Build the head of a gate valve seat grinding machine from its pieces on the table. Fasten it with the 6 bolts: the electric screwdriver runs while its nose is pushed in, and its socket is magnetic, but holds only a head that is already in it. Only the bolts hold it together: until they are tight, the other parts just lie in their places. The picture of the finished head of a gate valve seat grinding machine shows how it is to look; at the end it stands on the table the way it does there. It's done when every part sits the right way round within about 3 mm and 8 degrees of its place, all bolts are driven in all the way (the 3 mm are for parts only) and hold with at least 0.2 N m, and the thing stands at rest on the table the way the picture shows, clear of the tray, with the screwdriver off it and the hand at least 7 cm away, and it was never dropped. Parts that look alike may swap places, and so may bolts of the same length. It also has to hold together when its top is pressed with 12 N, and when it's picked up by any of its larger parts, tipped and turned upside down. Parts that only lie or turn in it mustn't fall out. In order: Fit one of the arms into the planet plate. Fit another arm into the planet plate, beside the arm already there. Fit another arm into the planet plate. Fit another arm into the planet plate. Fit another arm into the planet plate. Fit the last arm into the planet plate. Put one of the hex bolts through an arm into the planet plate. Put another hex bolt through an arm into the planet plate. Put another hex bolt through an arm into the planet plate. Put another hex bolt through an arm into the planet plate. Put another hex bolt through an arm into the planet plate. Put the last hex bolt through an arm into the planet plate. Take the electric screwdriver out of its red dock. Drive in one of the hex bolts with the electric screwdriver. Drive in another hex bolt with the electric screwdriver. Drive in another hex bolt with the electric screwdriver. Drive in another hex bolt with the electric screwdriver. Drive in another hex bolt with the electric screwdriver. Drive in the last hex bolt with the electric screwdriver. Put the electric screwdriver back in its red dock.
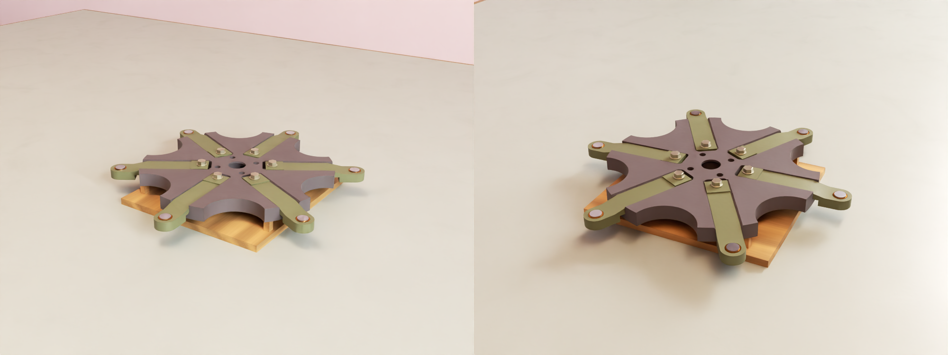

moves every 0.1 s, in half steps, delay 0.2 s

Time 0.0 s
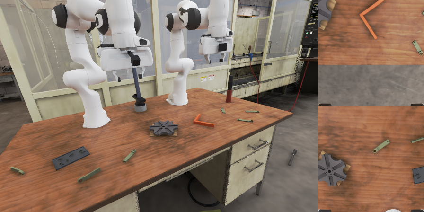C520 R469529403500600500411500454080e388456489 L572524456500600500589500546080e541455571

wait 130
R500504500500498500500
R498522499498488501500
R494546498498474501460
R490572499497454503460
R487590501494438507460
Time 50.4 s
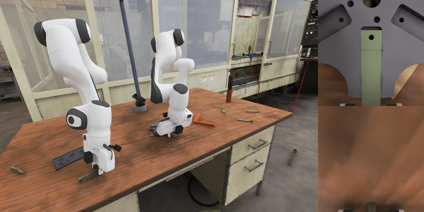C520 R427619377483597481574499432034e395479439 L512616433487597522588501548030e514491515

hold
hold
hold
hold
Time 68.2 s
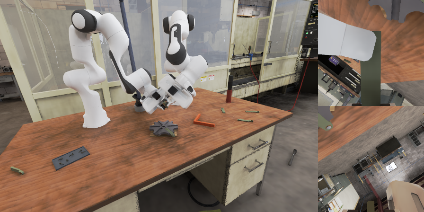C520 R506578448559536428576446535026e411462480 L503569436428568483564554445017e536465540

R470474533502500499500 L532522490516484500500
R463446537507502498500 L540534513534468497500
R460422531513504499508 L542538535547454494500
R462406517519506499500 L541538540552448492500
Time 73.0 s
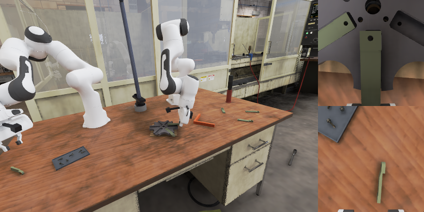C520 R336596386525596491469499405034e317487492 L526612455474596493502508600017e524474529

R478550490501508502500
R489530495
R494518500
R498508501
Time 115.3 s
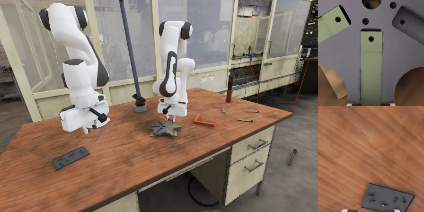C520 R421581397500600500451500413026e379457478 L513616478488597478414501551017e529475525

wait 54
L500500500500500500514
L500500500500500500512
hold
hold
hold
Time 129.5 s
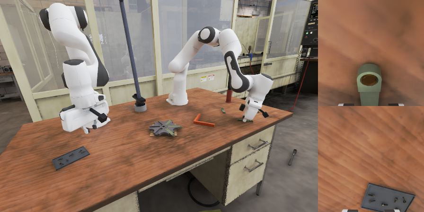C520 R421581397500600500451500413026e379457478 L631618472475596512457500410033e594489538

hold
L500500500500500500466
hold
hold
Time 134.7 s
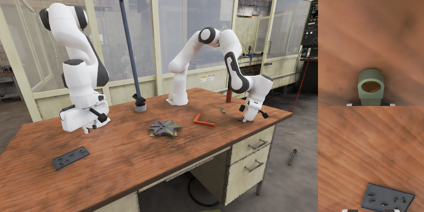C520 R421581397500600500451500413026e379457478 L631619472475596512457500410017e594489538

R563490482500492494500 L475442493505478504500
R583488479499488487500 L439440487514454510500
R596484483500484479500 L416446481519440514500
R602478491500482471500 L408456479523432515500
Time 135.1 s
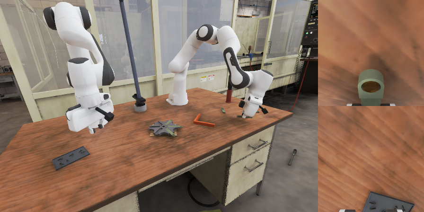C520 R433579393505600500456502410034e388458476 L625609471470595511473503404017e589483540

R603474502497482464500 L406466480527430516500
R603472512497482460500 L408472481529430516500
R599470525493480457500 L412474480531432517500
R593468538492480454500 L415476478534434518500
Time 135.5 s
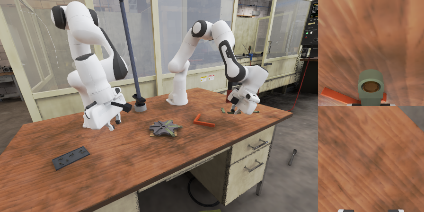C520 R455574393529596502470511405034e396458477 L605601467455589509524521405017e582477540

R585468554492482452500 L419478480538436519500
R577470567492484452500 L422478483540436519500
R570472575491484452500 L426478482541438518500
R562474577489486451500 L427478480545440519500
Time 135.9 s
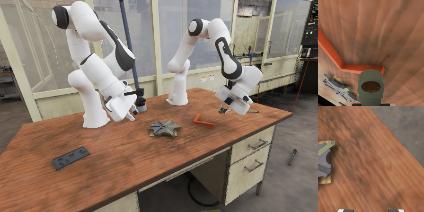C520 R474567404559580503488512401034e394458479 L587596463440580506560550437017e577475539

R555476579489488451500 L426480482549442520500
R551476587490488454500 L429480480549444520500
R548480590491490456500 L427480480550448520500
R549482592495494459500 L425478479552450521500
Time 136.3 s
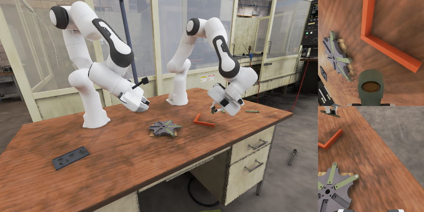C520 R486562422583556503501504400034e389457482 L571591458428569503569572490017e573474537

R551488585497496464500 L423478479554452521500
R553492577500498469500 L424476481556454522500
R549500555502498478500 L424476481558456522500
R542504528502498486500 L422474481560458523500
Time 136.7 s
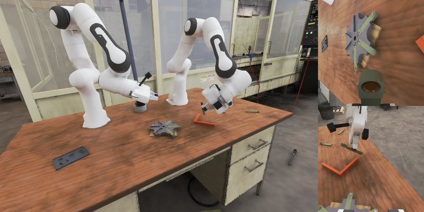C520 R498560440595532503504500400034e390456483 L555587454417556500551574544017e570474535

R528504510 L418474481562462523500
R517504505 L418472481564466524500
R508502500 L413470476564468524500
L410470473564470524500
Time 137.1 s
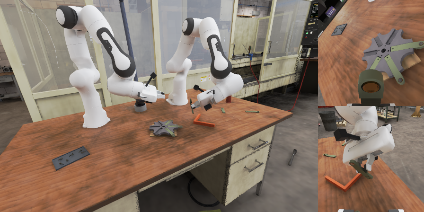C520 R504560444596526504504500400034e396457484 L538581450409542498520548585017e567474533

L417472477555478519500
L430474483541484516500
L447478488528488512500
L461484491520492510500
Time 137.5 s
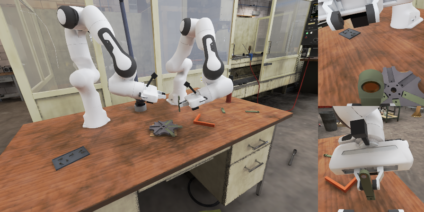C520 R505560444596526504505500400034e396457484 L520575445405530496499510599017e563474531

L479492492511496505500
hold
hold
hold
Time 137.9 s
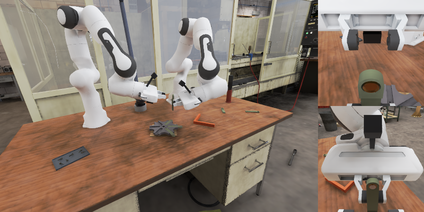C520 R505560444596526504505500400034e396457484 L514573443404526495495500600017e562474530

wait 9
R513502499
R532506498
R539510500
R537510502
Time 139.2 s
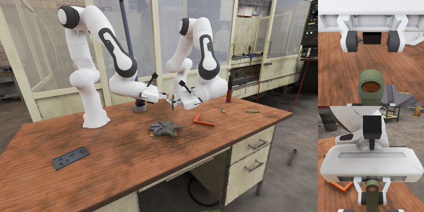C520 R508561444596526505505500400034e400458484 L515573443404526495495500600017e562474530

R529508500
R521506500
R513504499
hold
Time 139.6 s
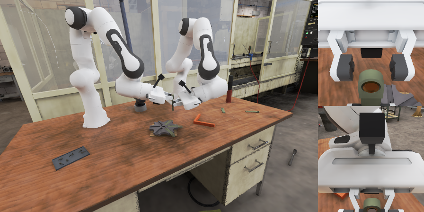C520 R514563444596526505505500400034e406460485 L515573443404526495495500600017e562474530

hold
R498500499499500498466
hold
R500500500500500500500
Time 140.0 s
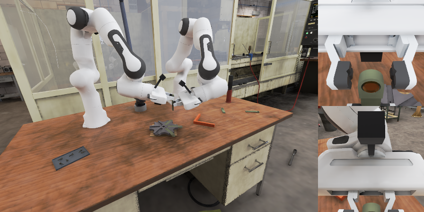C520 R515563444597525504505500400034e407460485 L515573443404526495495500600017e562474530

hold
hold
hold
hold
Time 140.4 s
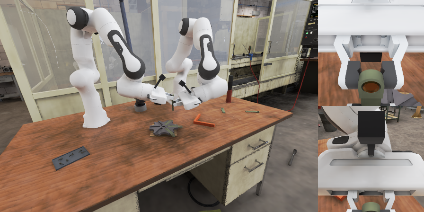C520 R515563444597526504505500400017e407460485 L515573443404526495495500600017e562474530

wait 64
L500500500500500500517
hold
hold
hold
R490502499502502501500 L508498502
R474508497507502504500 L526492503
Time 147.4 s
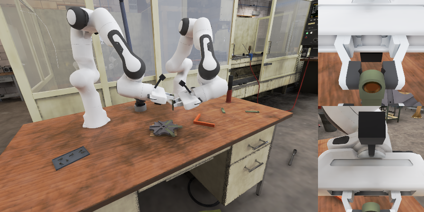C520 R515563444597525505505500400017e407460485 L515573443404526495495500600034e562474530

R462520496522504512500 L550490508497500497500
R458532493541510526500 L574492516488502490500
R459540491553516535500 L587500530478506483500
R466542488558520539500 L590508543468508479500
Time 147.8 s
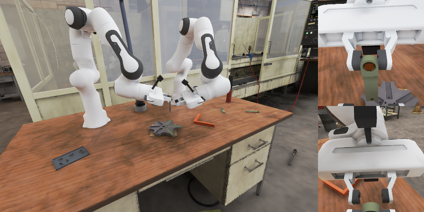C520 R509566443595531505502512401017e404459484 L522572444404528495495503600034e563472533

R470542490557524541500 L585516553464512473500
R474540491555528542500 L582520558461514468500
R476540489551530541500e523506508 L578522557458516465500
R478540490549532541500 L580524557458520464500
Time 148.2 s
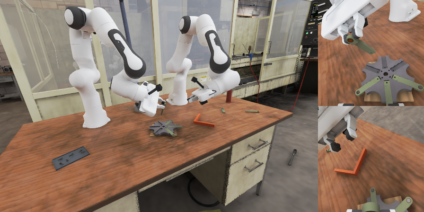C520 R502575441584554509477550416017e406460484 L541574454410542493505527596034e562467541

R479536492545536541500 L579524559459524462500
R481536493543538541500 L579524559459526460500
R481536493541540540500 L577526561460528458500
R480538490538542542500 L575526560462530458500
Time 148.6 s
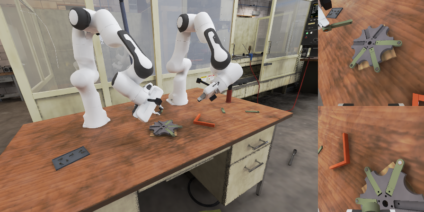C520 R497584439565575514438563453017e412462485 L560579468424564488533554578034e559462550

R480538490536544543500 L575524560462532456500
R480540490533546544500 L574526562465534455500
R479542492529548545500e541520509 L577530565467536454500
R479544492525550546500 L580532564472538453500
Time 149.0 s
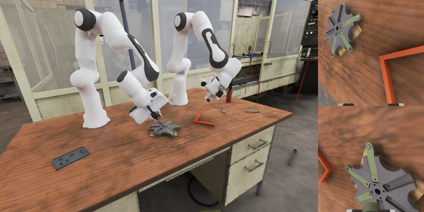C520 R493592437546587519413548489017e418465485 L574584480441579483562558553034e554459558

R479546492523552546500 L580530562473540453500
R479552492519552545500 L578532563477538454500
R483554493514546541500 L576534564481536455500
R491546495508532529500 L572536563485536458500
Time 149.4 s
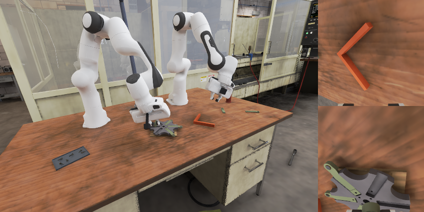C520 R488602435522595523406514531017e429471487 L591590493463590478589541519034e554458561

R496534499506520516500 L570540563488534461500
R498522501502510507500 L567546558491528464500
R499512502e512510508 L558548551494524469500
R499506502 L538546535498516479500
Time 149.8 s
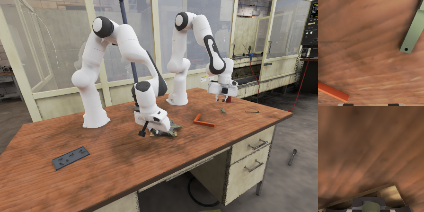C520 R486611434508596526415494552017e436477488 L607598507485595473599513491034e559460559

R500502500 L519540520499508489500
L507528506
L501518502502500499500
L501508498
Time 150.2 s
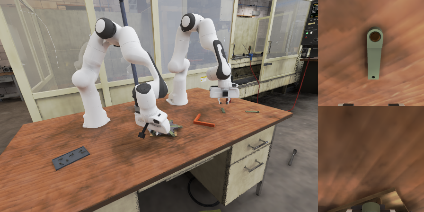C520 R486612434508596525415494552017e438478489 L614607513494596472598500480034e568463554

hold
hold
hold
hold
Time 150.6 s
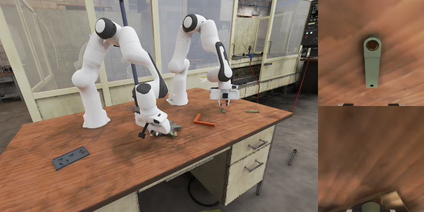C520 R486612434508596525415494552017e437478489 L614608513494596473598500480034e569464553

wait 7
R500504500
R502508501
R501510502
R500506500
R501502498
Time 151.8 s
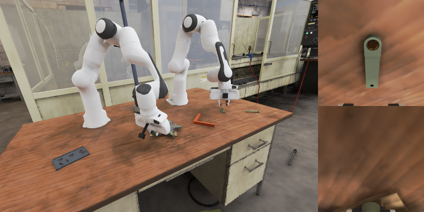C520 R487613434508596525415493552017e438479489 L614608513494596473598500480034e569464553

R502502499
R504502499
hold
R502500499499500498500
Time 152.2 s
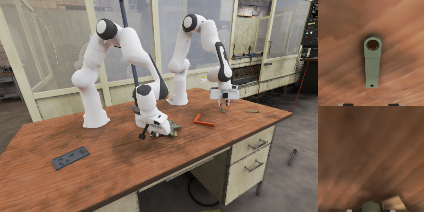C520 R487614434508596526415494552017e439479489 L614608513494596473598500480034e569464553

R500502500497500495500
R499504502497500495500
R498504501497500495500
R500504500497500495500
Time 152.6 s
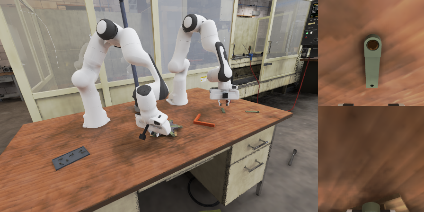C520 R487614434510596524415496552017e439479489 L614608513494596473598500480034e569464553

R500504500497500495500
hold
hold
hold
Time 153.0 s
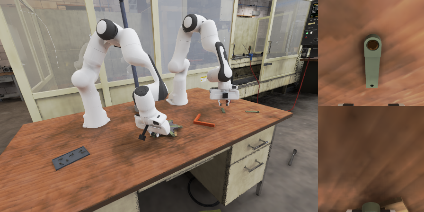C520 R487615434514597522415500552017e439479488 L614608513494596473598500480034e569464553

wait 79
R500500500500500500514 L501508502
R500500500500500500513 L503524505
L504538509
L502538507
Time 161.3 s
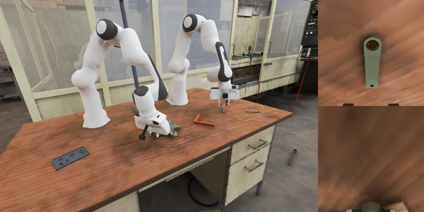C520 R487615434514597522415500552030e439479488 L614610514494596473598500480034e571465552

L501532502
L500524500
L500516500
L501510502
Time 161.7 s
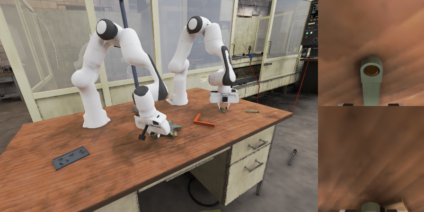C520 R487615434514597522415500552030e439479488 L615617515494596473598500480034e578470549

hold
L500502500
hold
L500500500500500500466
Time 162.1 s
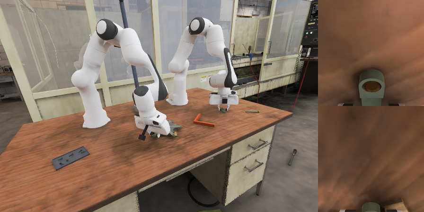C520 R487615434514597522415500552030e439479488 L615619515494596473598500480034e579471548

hold
hold
hold
hold
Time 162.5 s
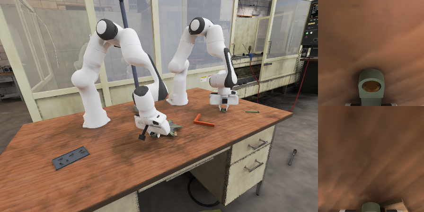C520 R487615434514597522415500552030e439479488 L615619515494596473598500480017e579471548

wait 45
R498488499 L500488500
R498470499 L502468501
R502450501497486489504 L488446492501492502500
R505438504489466472500 L461436475504482509500
R509434505483452458500 L438440456506474516500
